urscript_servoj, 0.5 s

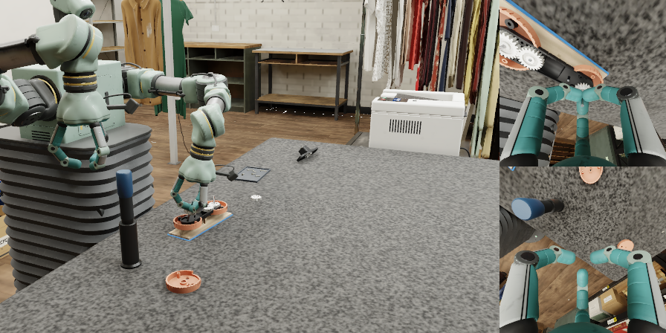R joints 131 63 -115 92 -117 126 -118, 450 -437 270, 0 0 -100, 17 -99 0, 25, tips 0 -21 133, 18 10 133, -18 10 132. L joints 91 -3 -99 68 -103 96 9, 479 -111 62, -19 -10 -98, 84 -52 -11, 0, tips 0 8 132, 7 -4 132, -6 -4 132. Torso joints 268. Base. Camera 1103 -1154 555, -38 88 -30, 92 40 0
servoj([2.2815, 1.1049, -2.0071, 1.6106, -2.0431, 2.2045, -2.0546]) # right
rq_move(210) # right
set_thumb([0.000, -0.021, 0.133]) # right
set_index([0.018, 0.010, 0.133]) # right
set_middle([-0.018, 0.010, 0.132]) # right
servoj([1.5845, -0.0575, -1.7311, 1.1949, -1.7917, 1.6686, 0.1614]) # left
rq_move(255) # left
set_thumb([0.000, 0.008, 0.132]) # left
set_index([0.007, -0.004, 0.132]) # left
set_middle([-0.006, -0.004, 0.132]) # left
set_torso([0.268])
set_base([0.000, 0.000, 0.0000])

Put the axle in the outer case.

set_thumb([0.000, -0.020, 0.133]) # right
servoj([1.6231, -0.0796, -1.7699, 1.2956, -1.8806, 1.6408, 0.3079]) # left
set_thumb([0.000, 0.004, 0.129]) # left
set_index([0.000, -0.002, 0.127]) # left
set_middle([-0.003, -0.001, 0.130]) # left
